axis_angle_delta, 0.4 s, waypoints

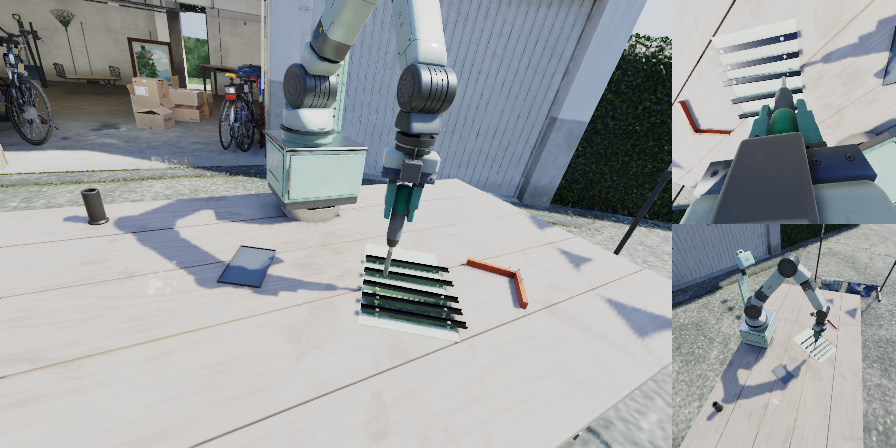R 441 -2 204, 1 0 -100, -55 -84 -1, 34. Camera 861 -373 451, -77 43 -47, 43 90 11

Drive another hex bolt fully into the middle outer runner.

position: -0.2 -1.0 -1.9; rotation: -0.84 0.54 -0.07 0.1; gripper: 0.0
